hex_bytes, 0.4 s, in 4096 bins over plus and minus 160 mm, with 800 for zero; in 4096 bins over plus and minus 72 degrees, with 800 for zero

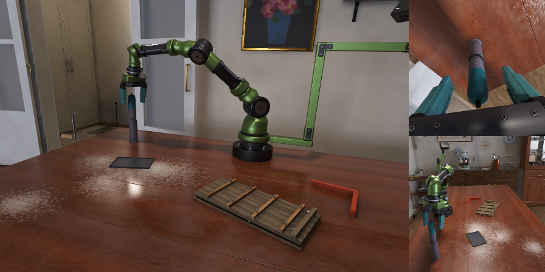R -324 169 1144, -13 98 14, -70 0 -71, 88. Camera 371, 1 27 96, 100 -3 0

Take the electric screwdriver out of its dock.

78980A945800800800475
